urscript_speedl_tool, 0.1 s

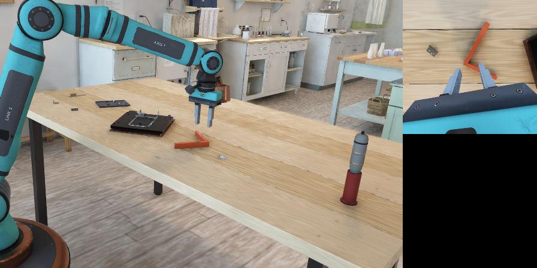R 38 443 1430, 0 100 0, -87 -1 49, 40. Base. Camera 1297, 2 32 95, 100 -7 0

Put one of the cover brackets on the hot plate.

speedl(in_tool([0.032, -0.198, -0.006, 0.00, 0.01, 0.16]), a=5)
rq_move(150)
set_base([0.000, 0.000, 0.00])
